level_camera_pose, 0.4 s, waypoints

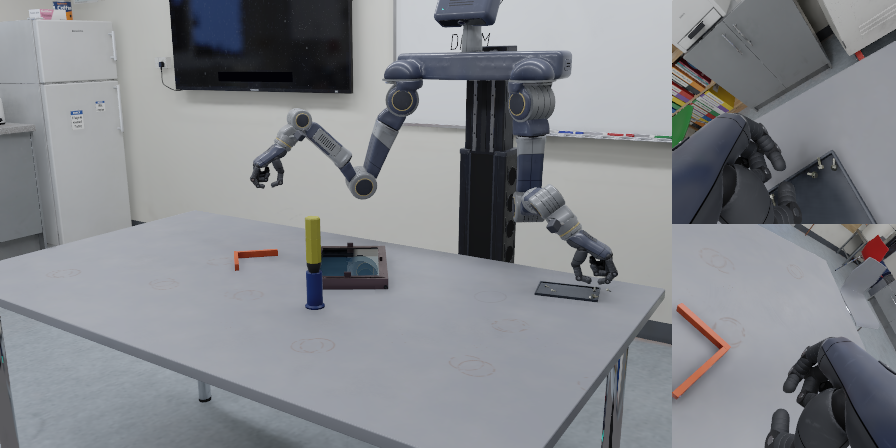R -220 414 2109, 1 100 0, -95 1 -32, 8, tips 17 30 107, 18 63 108, 7 43 74, -10 40 66, -21 39 60. L 626 576 1622, 6 100 -2, -91 6 40, 4, tips 18 -33 106, 18 -61 107, 6 -44 74, -10 -40 66, -22 -39 60. Base. Camera 602, -1 24 97, 100 2 0
R445603777501600500405501468008t500500500i500500500m500500500r500500500l500500500 L657644656506600498409506540004t500500500i500500500m500500500r500500500l500500500 B500500500

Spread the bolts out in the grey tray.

L654648651506600498409506540004t500500499i500501500l500499499
